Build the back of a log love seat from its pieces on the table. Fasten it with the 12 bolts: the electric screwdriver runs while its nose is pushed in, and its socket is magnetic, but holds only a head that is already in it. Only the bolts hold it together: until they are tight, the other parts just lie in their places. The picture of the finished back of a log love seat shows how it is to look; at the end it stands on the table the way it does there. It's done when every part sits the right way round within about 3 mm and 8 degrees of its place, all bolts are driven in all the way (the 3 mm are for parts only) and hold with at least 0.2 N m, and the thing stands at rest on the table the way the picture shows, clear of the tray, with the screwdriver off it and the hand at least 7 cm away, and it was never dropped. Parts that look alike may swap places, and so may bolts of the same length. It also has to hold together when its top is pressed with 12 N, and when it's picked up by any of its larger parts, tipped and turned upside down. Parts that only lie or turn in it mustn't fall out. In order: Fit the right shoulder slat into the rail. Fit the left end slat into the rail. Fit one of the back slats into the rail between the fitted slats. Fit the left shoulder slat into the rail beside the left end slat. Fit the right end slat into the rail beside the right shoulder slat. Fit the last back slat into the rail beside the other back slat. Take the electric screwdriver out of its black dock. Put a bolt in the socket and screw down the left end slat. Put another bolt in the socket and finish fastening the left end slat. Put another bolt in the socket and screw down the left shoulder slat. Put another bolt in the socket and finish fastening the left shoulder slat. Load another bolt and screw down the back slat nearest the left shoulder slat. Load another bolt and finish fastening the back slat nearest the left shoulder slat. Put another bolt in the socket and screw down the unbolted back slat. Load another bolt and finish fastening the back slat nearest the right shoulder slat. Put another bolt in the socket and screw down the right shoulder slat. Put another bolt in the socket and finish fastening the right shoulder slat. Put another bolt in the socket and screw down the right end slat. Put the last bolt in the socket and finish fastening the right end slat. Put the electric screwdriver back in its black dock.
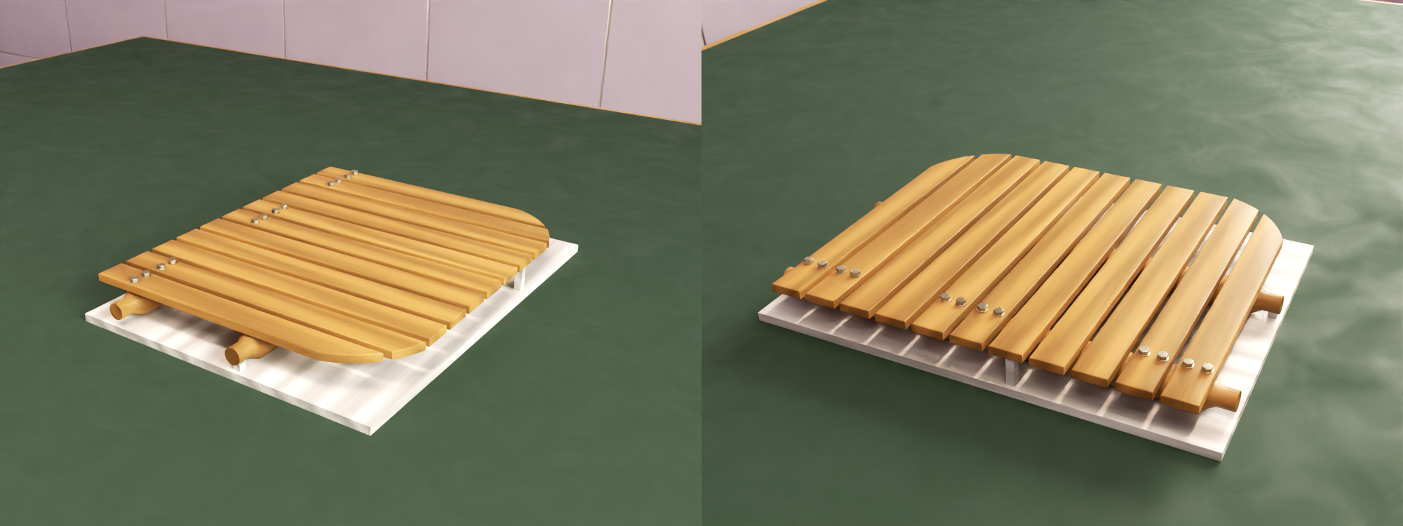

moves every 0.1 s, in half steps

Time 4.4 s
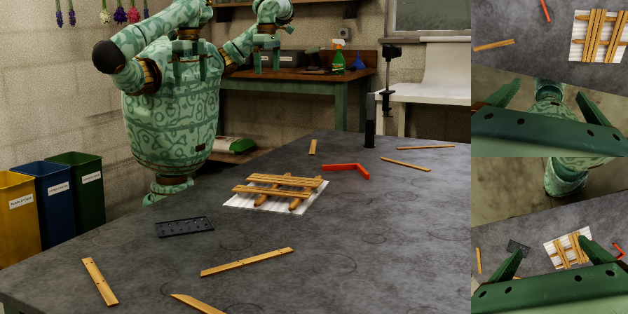C516 R462553655500600499557501582110e410528614 L523554715500600500443500418110e544504784

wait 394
L502500501
L508504498497502501500
R499498502 L523510492495506504500e520528502
R499498502 L538518489493508505500e532546504
L553528488491510504500e539562508
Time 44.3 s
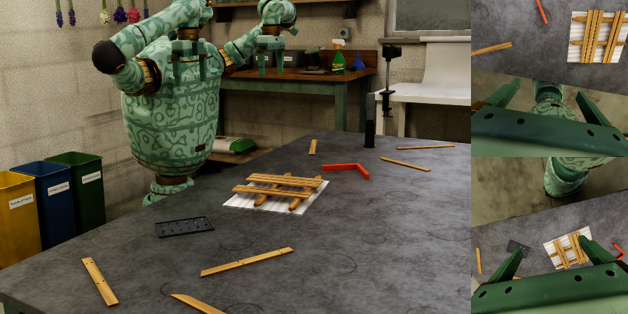C516 R462553655500600500557501582110e410528614 L528556713498600497440496420110e548509785

L568538490488510505500e542576515
L581550495488508505500e544590520
L592564504489504503500e540600527
L601576516490502501500e532604537
L609590532494498499500e524608543
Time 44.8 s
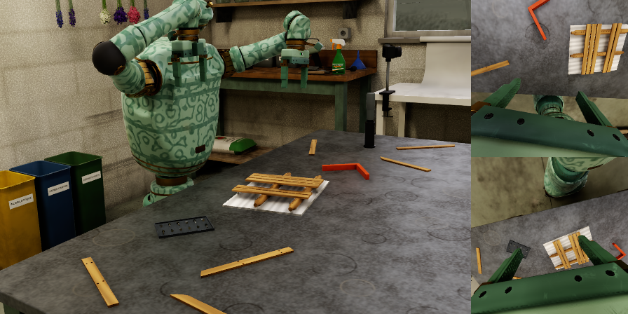C516 R462554655499600500557501582110e410529614 L549571713493599487436486424110e558533790

L610594549498496496500e512600548
L602606567503494495500e503598552
L594608578507492495500e495590553
L583602584512492495500e489576551
L567590589515492494500e487560548
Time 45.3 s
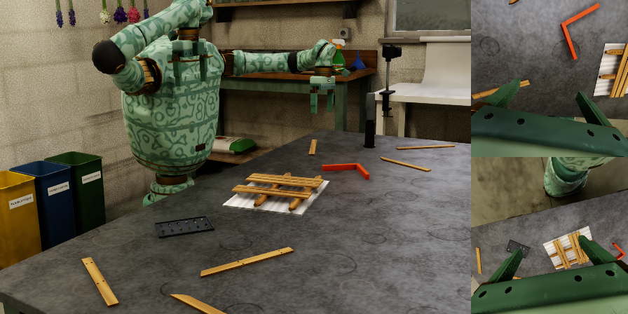C516 R462553655500600500557501582110e410528614 L575597730496599491440490421110e558556803

L551574584515494494500
L538556570512496495500e486534533
L526540552509496496500
L511522529
L503506511
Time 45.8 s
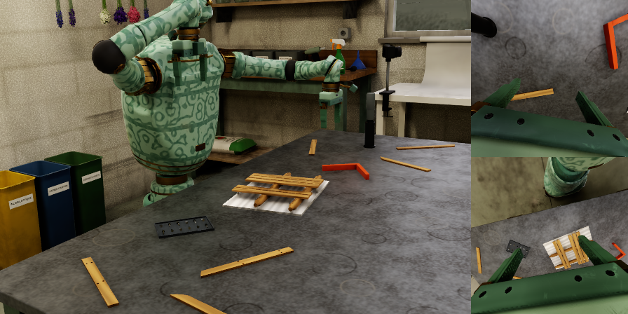C516 R462553655500600500557501582110e410528614 L585611746500600499443499418110e555564811

L499498502501500498500
L500498500
hold
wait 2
R499500502
R502502504503500499500
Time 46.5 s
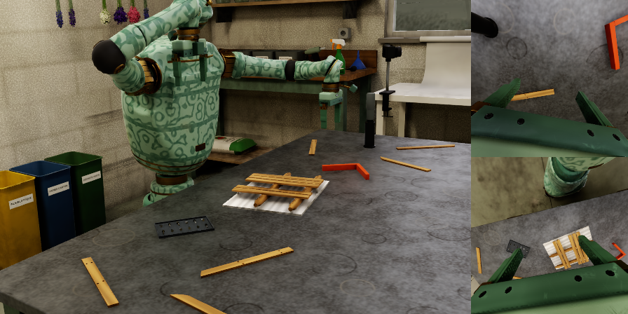C516 R462553655500600500557500582110e410528614 L585611746500600500443500418110e555564811

R506506506505498498500
R509508508507498495500e497508498
R511510509509498496500
R514510512512498495500e497510498
R518512517516500493500
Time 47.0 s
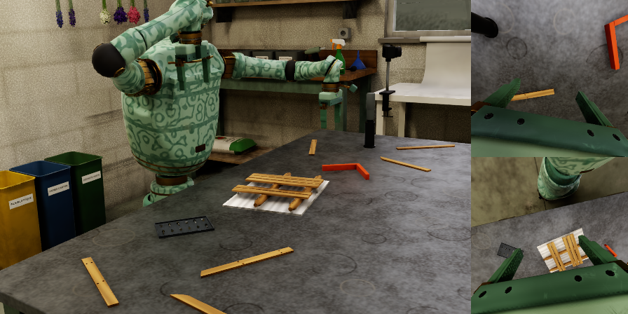C516 R465556657502600507556493583110e410530614 L585611746500600500443500418110e556564812

R520512521518500492500e496514495
R522510526523500492500
R522512533527502490500e493516496
R527514538531504490500e491522495 Le503510499
R531506543536508488500
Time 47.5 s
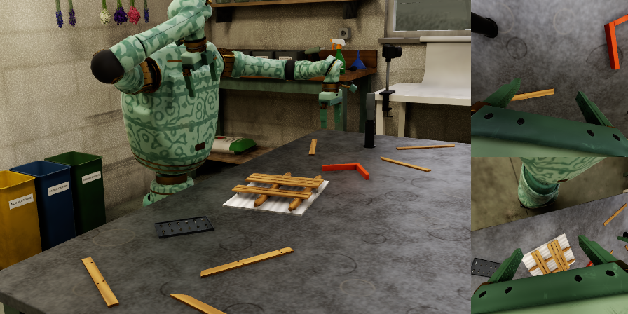C516 R472559666511595530556469577110e409534613 L585611746500600500443500418110e555564811

R533500547541510489500e491524495
R533492551545514489500
R535486552551518492500e488524498
R540478550557522493500
R545468546560528495500e483524497
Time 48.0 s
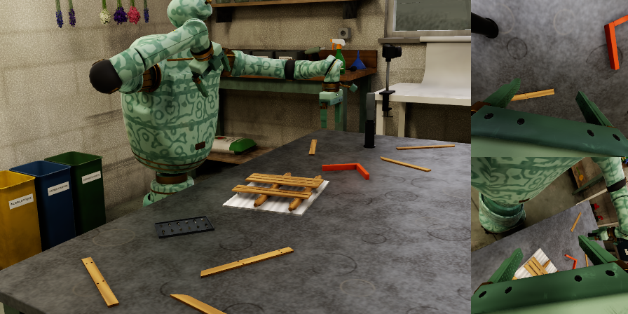C516 R482556678526572565562437546110e407541612 L585611746500600500443500418110e555563811

R547460538564532497500
R556448527569536500500e483528497
R559440513574540503500
R563440494577546507500
R568442469579550510500e477526501
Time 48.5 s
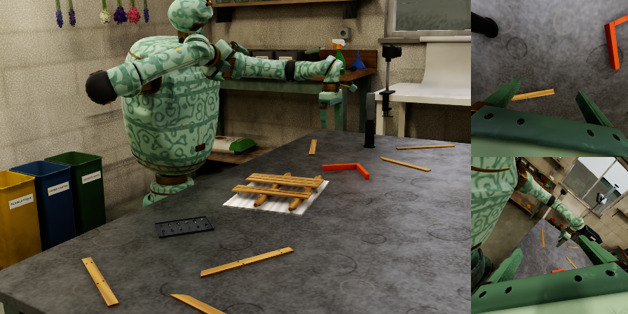C516 R497542682552525582569431478110e404548611 L585611746500600500443500418110e555564811

R572448446582554514500
R574460422583558520500
R571476400584560522500
R566496379585562525500
R562516363589564530500
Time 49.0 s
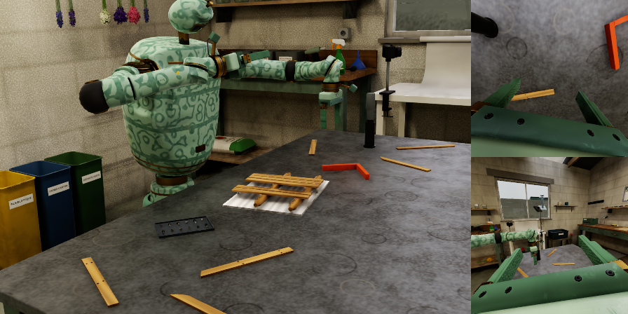C516 R515536657587488548547487412110e399554612 L585611746500600500443500418110e556565812

R553536353596564534500
R543556347608564536500
R535572350617564537500
R526582365625560532500
R517586388626556525500
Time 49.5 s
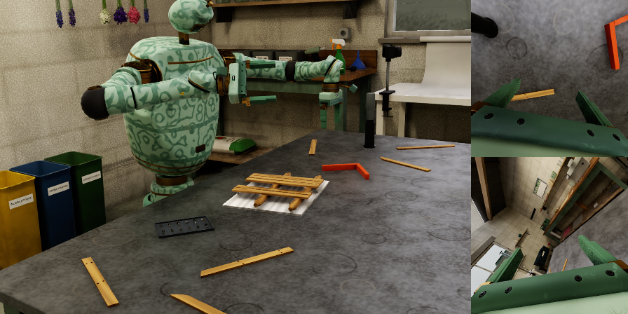C516 R524550624600498492496572431110e399559612 L585611746500600500443500418110e556565811

R510588414622554521500
R505586438616552518500e538510498
R500584459609552514500
R496580475602552512500
R494580487594554512500
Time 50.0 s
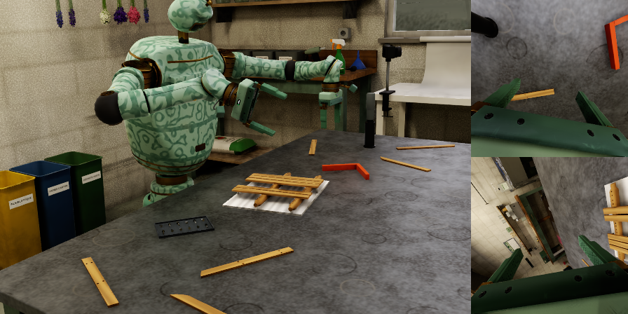C516 R525574608584541464476588542110e409563612 L585611746500600500443500418110e555564811

R489574499587554513500
R483570509581552516500
R476566514573552516500
R469564515567554520500
R461562512560554525500
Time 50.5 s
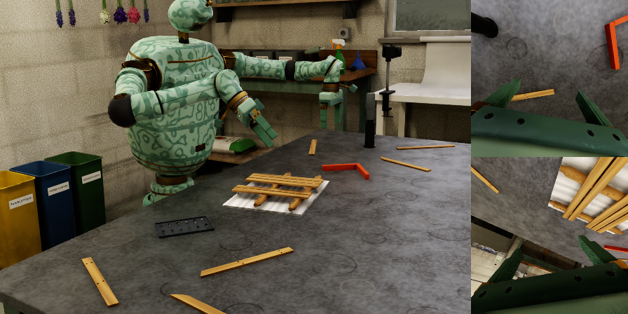C516 R520593610558575469502537593110e417565612 L585611746500600500443500418110e555564811

R453556510553552528500e520500502
R444550505546548528500
R438546499540546532500e506502501
R435538493533542530500
R437532490527536529500e496502500
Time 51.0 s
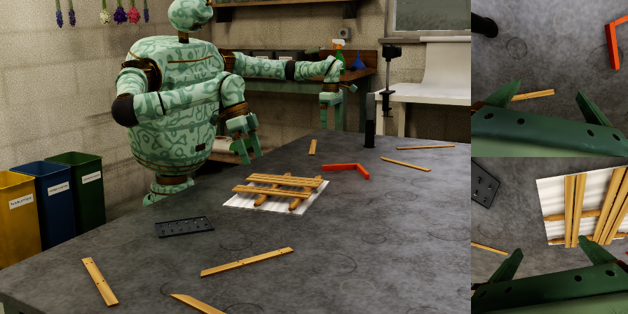C516 R505605610526595484536506593110e420565612 L585611746500600500443500418110e555564811

R437526485524530527500
R441522487520526525500
R447514488516522521500e489498499
R455510490512518519500
R464508491510514515500
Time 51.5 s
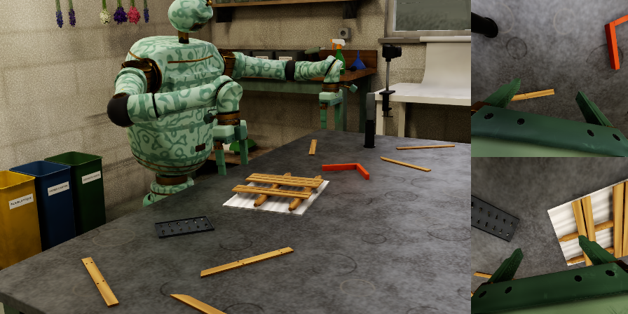C516 R492609608506600495553501585110e417564612 L585611746500600500443500418110e555564811

R472506493507510511500
R480504495507506508500e496504500
R488502498504504505500
hold
hold
hold
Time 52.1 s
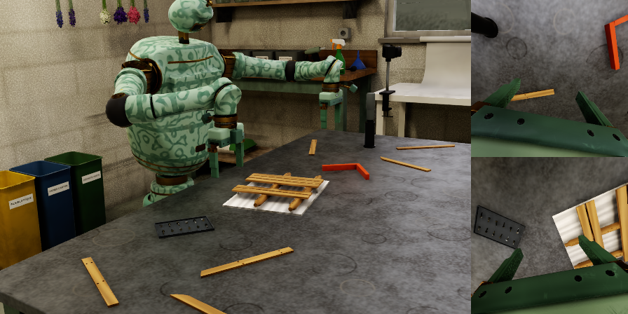C516 R488610606500600500557500582110e416564612 L585611746500600500443500418110e556564811

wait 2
R499496502
L497496501
Re500510496 Le506508501
R498498499
Re502520488 Le513520501
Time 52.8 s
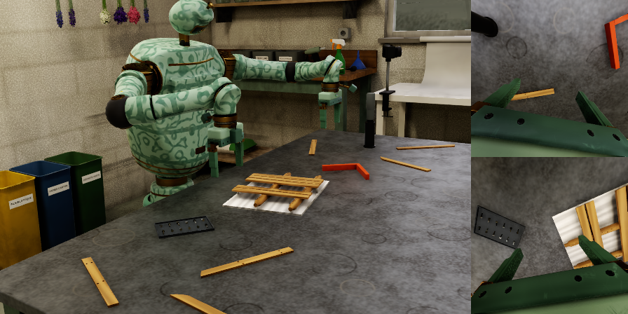C516 R488610607500600500557501582110e416566611 L585611746500600500443500418110e556566812

Re502520488 Le513520501
Re504524484 Le516524500
R500498500e503518486 Le514518499
Re504516489 L500498500
R499498502 L499498502
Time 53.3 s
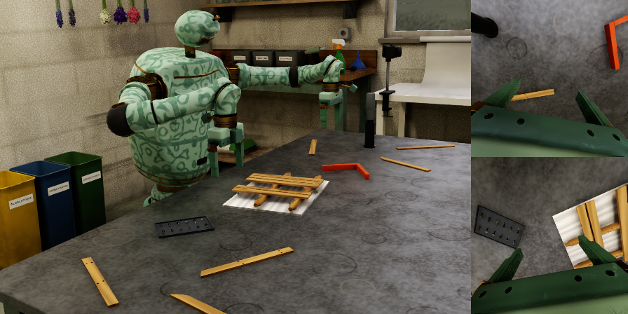C516 R488610606500600499557501582110e417571608 L585611746500600500443500418110e559571812

R500502500e503510495 L499502502
L500500500
R497502501
hold
hold
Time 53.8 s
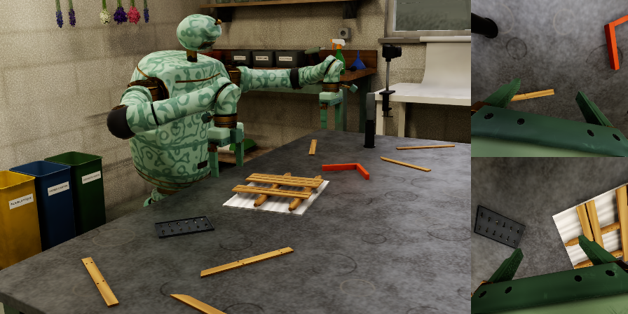C516 R488610606500600499557501582110e417572607 L585611746500600500443500418110e560572812

hold
hold
hold
hold
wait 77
L499498502500500500484
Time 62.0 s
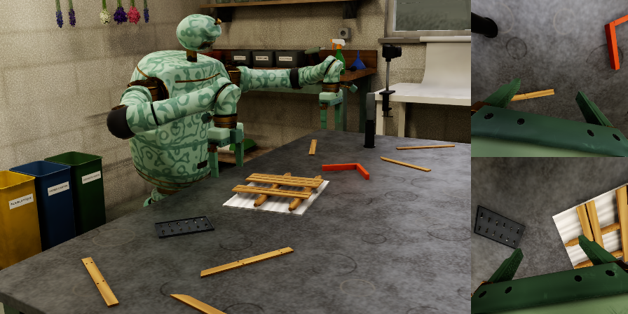C516 R488610606500600500557501582110e417572607 L585611746500600500443500418110e560572812

L504494505500496500500
L510486510500490500473
L524472523500478500500
L539456533500468500483
L553444544500456500500
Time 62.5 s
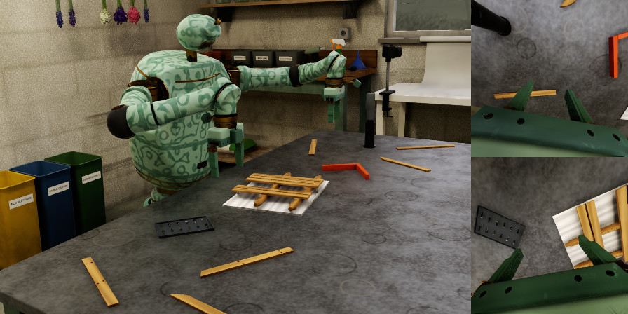C516 R488610606500600500557501582110e417572607 L590606750500600500455500411060e560569813

L563436554500448500484
L568434559500446500500
L567436556500444500500
L565436555501444498500
L566436558501444498500
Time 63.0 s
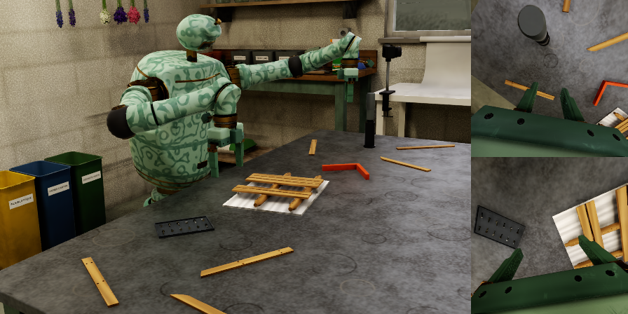C516 R488610606500600500557501582110e417572607 L607589764499600500502500400044e560559812

L560440557501448498500
L555448549503454499500
L544460536503466499500
R500500500 L528474523501478498500
L514486512501488498500
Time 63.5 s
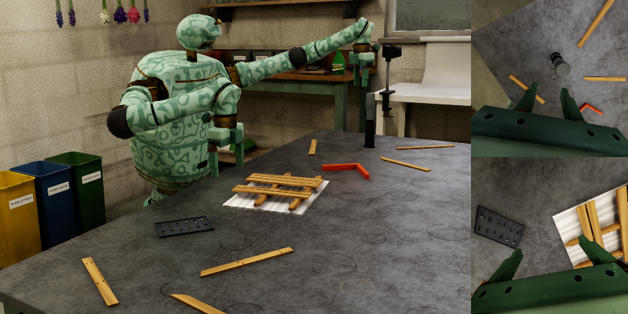C516 R488610606500600500557501582110e417572607 L619578774499600500536500407044e561550805

hold
hold
hold
hold
B500501499
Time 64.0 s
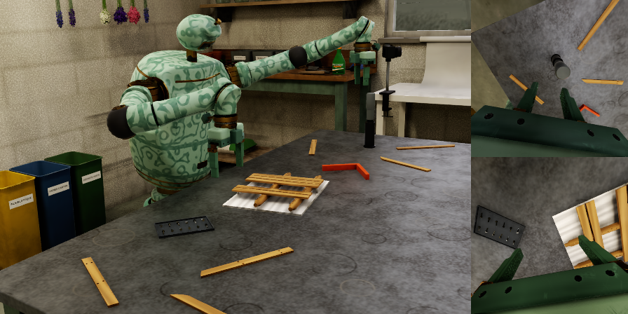C516 R488610606500600500557501582110e417572607 L621577775499600500539500408044e561550804

B500506496
B500516490
L501500503 B500527482
B501537475
B501546469
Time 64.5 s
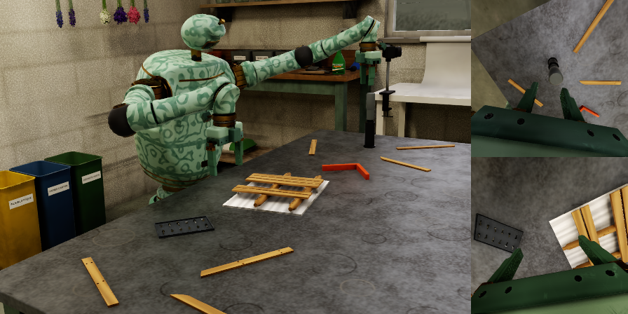C516 R487610612500600500561500579110e416572616 L627577774499600500535501406044e569550806

B501553464
B501559460
B502562459
B502564457
B502564458
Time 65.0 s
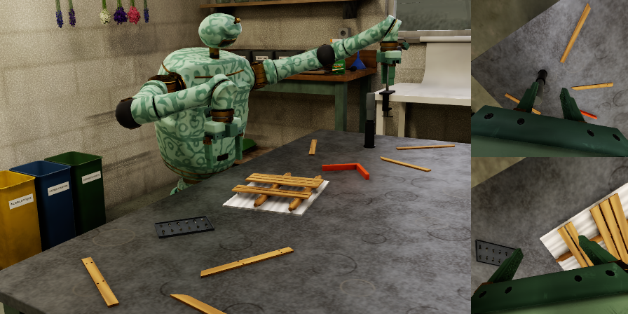C516 R485610629500600500572501570110e416572643 L647577770499600500521500402044e594550809

B502562459
B502556463
B501549467
B501541473
B500531479
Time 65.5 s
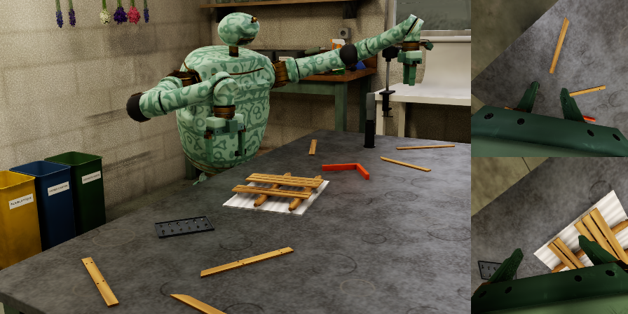C516 R486610644500600500580501560110e419572666 L665577763499600500509501400044e617550809

B500521486
hold
hold
hold
hold
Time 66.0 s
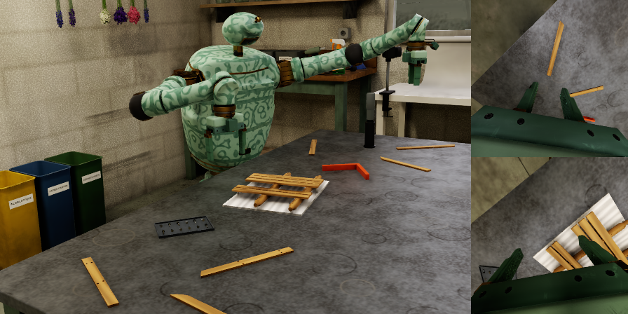C516 R486611647500600500581500558110e420572671 L668577761499600501506501400044e621550809

hold
hold
hold
hold
hold
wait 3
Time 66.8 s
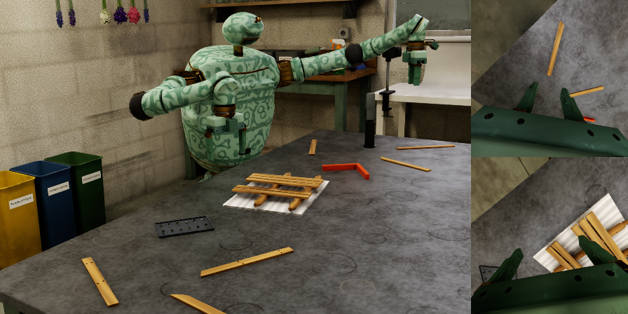C516 R487610647500600500581501558110e420572671 L668577761499600500506501400044e621550809

L499508502
L499520502
L500544500
L500568500
L500590500
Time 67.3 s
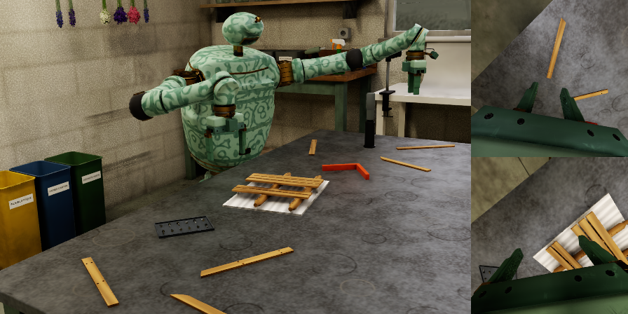C516 R487610647500600500581500558110e420572671 L668588761500600501506501400044e623555812

L498602499
L497608498
L498608499498500499500
L500600500
L501590503
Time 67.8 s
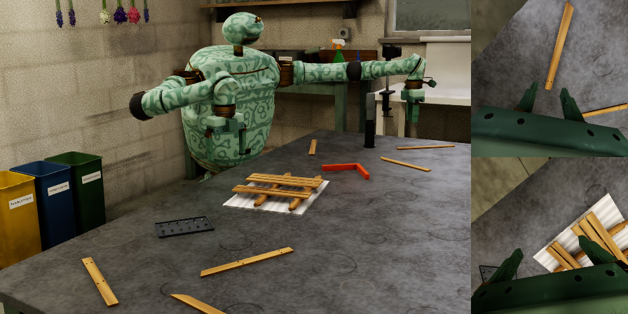C516 R487610647500600500581500558110e420572671 L668616761500600500506500400044e623568817

L499564502
L499542502
L499518502
L499506502
hold
hold
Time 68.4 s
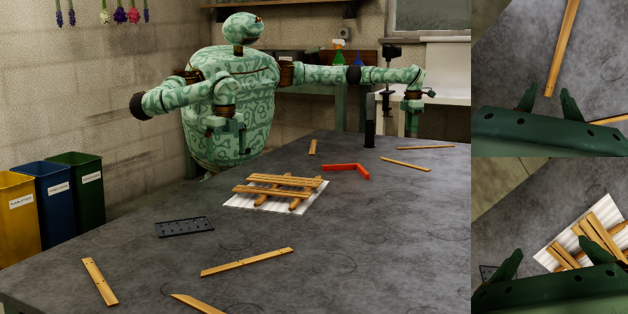C516 R487610647500600500581501558110e420572671 L668624761500600500506500400044e623572818

hold
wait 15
L500502500500500500496
L498510499
L497522498500500500495
L498538495
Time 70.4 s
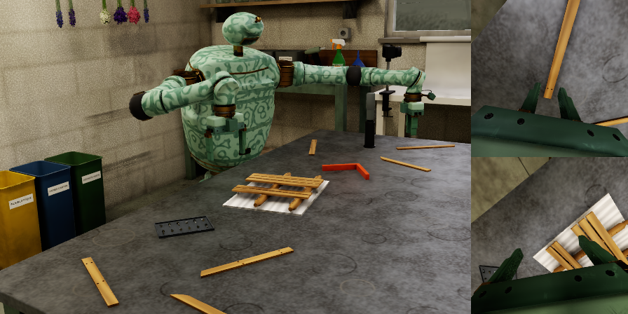C516 R487610647500600500581501558110e420572671 L668627760500600500506500400035e623573818

L499548493
L498552492
L496546495
L497538498
L497528501498502499503
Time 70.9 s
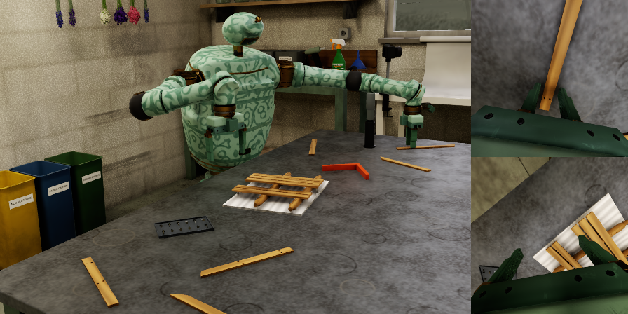C516 R487610647500600500581501558110e420572671 L667639759500600500506500400035e623578816

L499518502
L499508502500500500495
hold
hold
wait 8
L500498500
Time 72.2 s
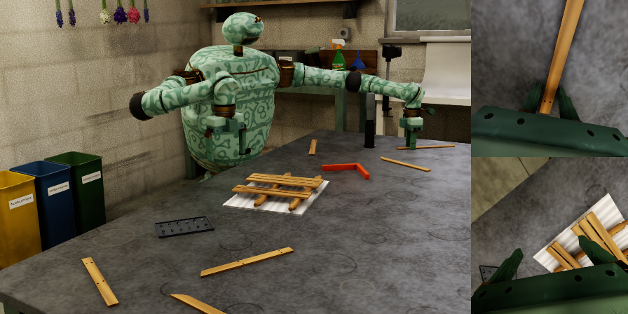C516 R487610647500600500581501558110e420572671 L667641759500600500506500400032e623579816

L500496500500500500485
L500494500
hold
hold
L500498500500500500496
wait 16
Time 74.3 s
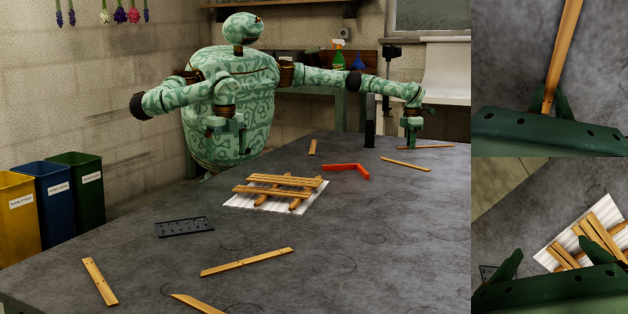C516 R487610647500600500581501558110e420572671 L667640759500600500506500400021e623579816

L499488502
L499476502
L494454499498504499500
L490434494500510500500
L477426484500526500500
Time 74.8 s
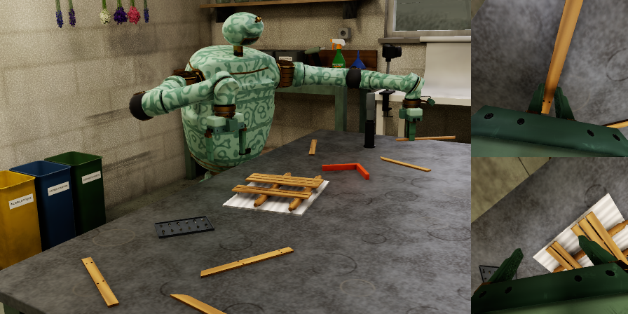C516 R487610647500600500581501558110e420572671 L667632759500600500503500400021e623575817

L463432472500544500500
L447440456500562500500
L435446445501578498500
L429448439501586498500
L426450440503590499500
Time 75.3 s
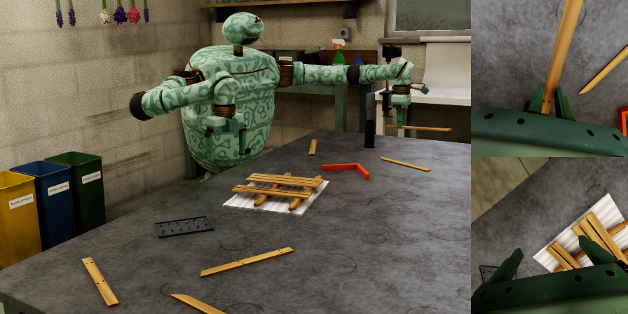C516 R487610647500600500581501558110e420572671 L651615746502600499441501419021e623571813

L426452440503590499500
L424454439501590498500
L424454439501588498500
L424454439503588499500
L426454440503588499500
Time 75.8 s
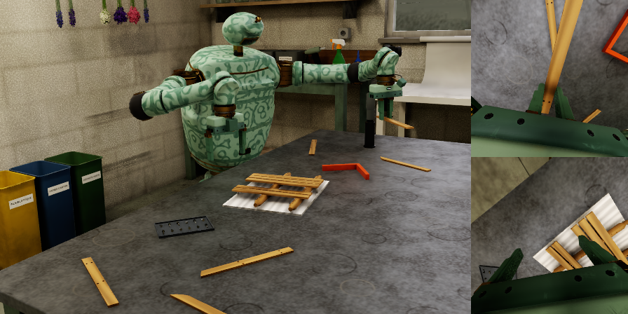C516 R487610647500600500581501558110e420572671 L631603730503600500401503488021e622568801

L426454440503588499500
L424454439501588498500
L424454436501590498500e477472432
L425456437503588499500e473460434
L424456439504588498500e468452436
